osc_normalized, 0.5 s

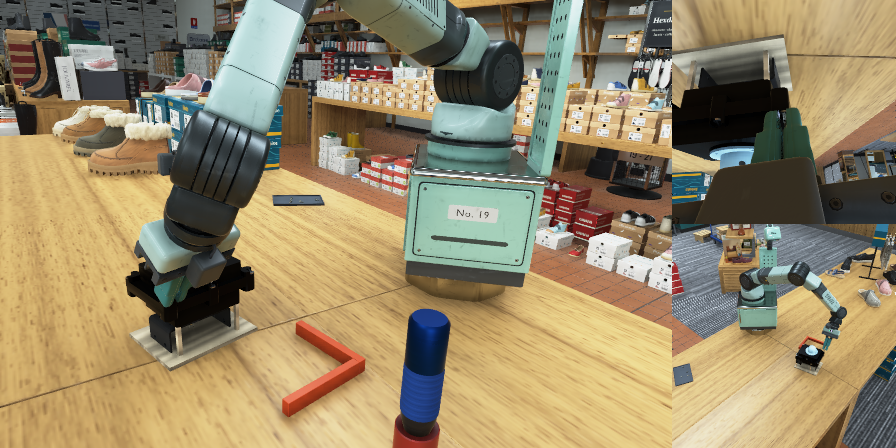R 368 400 120, 48 -33 -82, 51 86 -5, 6. Camera 81 870 389, 17 -93 -32, -98 -19 4

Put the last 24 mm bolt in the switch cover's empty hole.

[0.000, 0.000, -0.035, 0.000, 0.000, 0.000, 0.87]
